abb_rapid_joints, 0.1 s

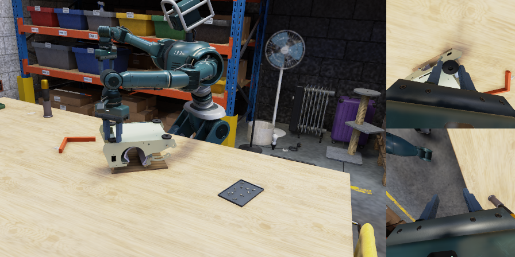R joints 114 50 -97 111 -71 95 -55, 408 -202 243, 0 -1 -100, 90 44 0, 58. L joints 91 48 -88 49 -91 93 39, 573 458 141, 0 0 -100, 61 -79 0, 38. Torso joints 315. Base. Camera 870 1497 579, -48 -80 -35, -87 50 6
T_ROB_R: MoveAbsJ [114.4,49.6,-97.1,110.9,-71.3,95.4,-55.1], vmax, fine, tool0;
T_ROB_R: g_MoveTo 57.9;
T_ROB_L: MoveAbsJ [91.4,47.7,-88.5,49.1,-91.1,92.6,38.8], vmax, fine, tool0;
T_ROB_L: g_MoveTo 38.1;
Set_torso [314.5];
Set_base [0.0,0.0,0.0];

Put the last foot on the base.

T_ROB_L: MoveAbsJ [91.8,47.7,-88.4,48.9,-91.1,92.9,38.7], vmax, fine, tool0;
T_ROB_L: g_MoveTo 28.2;
Set_base [-0.1,0.2,0.0];
